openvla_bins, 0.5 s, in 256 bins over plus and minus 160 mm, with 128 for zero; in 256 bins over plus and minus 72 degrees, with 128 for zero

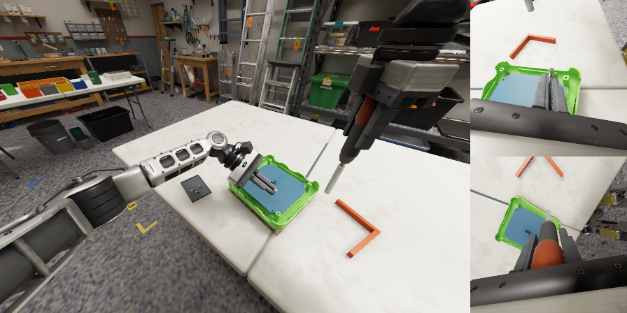R 222 -37 285, 0 79 62, -7 61 -79, 35. L 105 95 454, 78 62 -1, -60 74 -31, 3. Base. Head -6 38. Camera 469, 0 -79 -62

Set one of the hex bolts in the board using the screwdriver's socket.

128 128 128 128 128 128 1 198 141 98 80 123 108 12 128 128 128 128 128
